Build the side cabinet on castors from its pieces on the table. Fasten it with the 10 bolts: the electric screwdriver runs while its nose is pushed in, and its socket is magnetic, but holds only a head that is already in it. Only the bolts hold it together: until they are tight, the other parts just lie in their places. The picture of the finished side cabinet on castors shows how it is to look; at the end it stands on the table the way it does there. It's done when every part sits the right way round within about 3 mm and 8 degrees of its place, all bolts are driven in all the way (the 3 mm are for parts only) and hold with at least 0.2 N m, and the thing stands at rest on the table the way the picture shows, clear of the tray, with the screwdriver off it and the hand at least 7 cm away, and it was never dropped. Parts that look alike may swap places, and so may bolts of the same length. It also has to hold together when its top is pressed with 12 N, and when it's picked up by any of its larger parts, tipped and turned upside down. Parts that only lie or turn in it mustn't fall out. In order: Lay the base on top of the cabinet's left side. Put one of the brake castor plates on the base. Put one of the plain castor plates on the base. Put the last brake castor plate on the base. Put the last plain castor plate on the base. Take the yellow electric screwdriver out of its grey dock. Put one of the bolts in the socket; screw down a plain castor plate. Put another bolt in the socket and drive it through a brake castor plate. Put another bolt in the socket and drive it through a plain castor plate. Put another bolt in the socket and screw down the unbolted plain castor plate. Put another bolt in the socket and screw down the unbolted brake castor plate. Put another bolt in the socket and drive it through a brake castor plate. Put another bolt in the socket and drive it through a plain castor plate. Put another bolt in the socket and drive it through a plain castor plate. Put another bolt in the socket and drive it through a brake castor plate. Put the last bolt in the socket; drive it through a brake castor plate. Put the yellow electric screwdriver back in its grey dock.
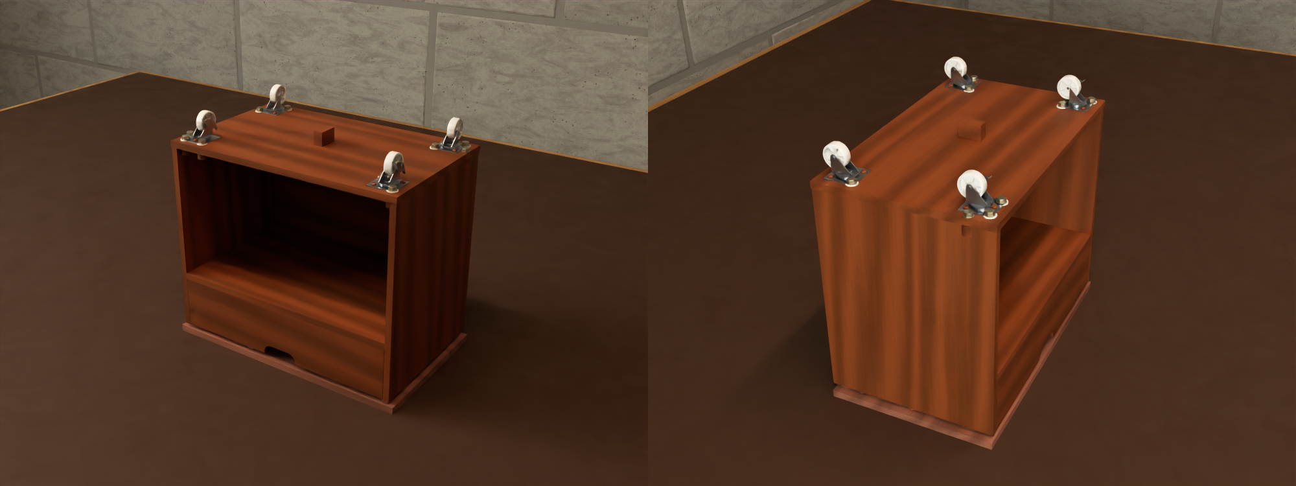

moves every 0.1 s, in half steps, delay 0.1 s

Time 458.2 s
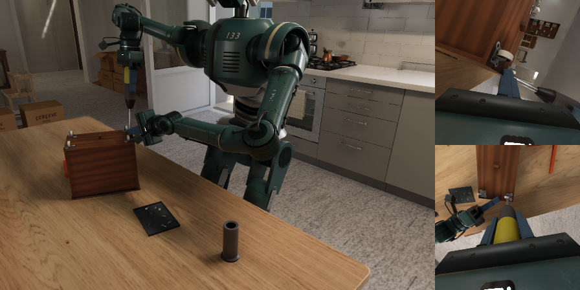C523 R424567524494599491439504579037e404508601 L423600514425533557474406520000e527580442

hold
hold
hold
hold
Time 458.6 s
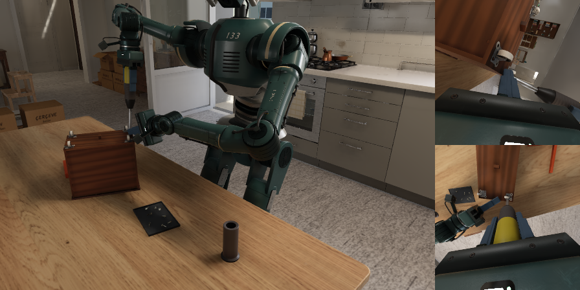C523 R424567524494599491439504579037e404508601 L423600514425533557474406520000e527580442

hold
hold
hold
hold
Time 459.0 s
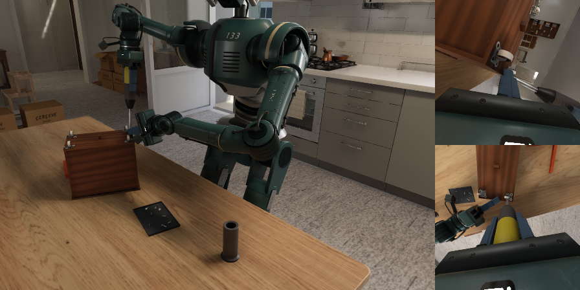C523 R424567524494599491439504579037e404508601 L423600514425533557474406520000e527580442

hold
hold
hold
hold
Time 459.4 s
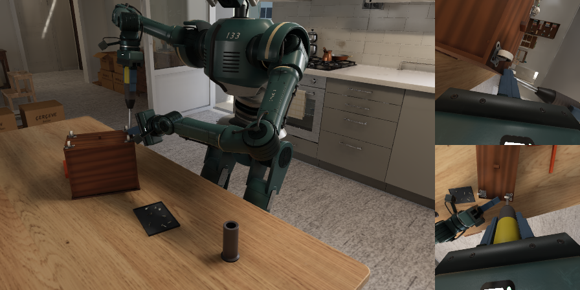C523 R424567524494599491439504579037e404508601 L423600514425533557474406520000e527580442

R496498499
hold
R496500499
R494502498
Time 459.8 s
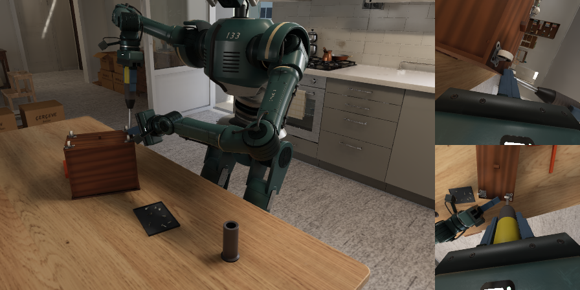C523 R424567524494599491439504579037e404508601 L423600514425533557474406520000e527580442

R494504498
hold
hold
hold
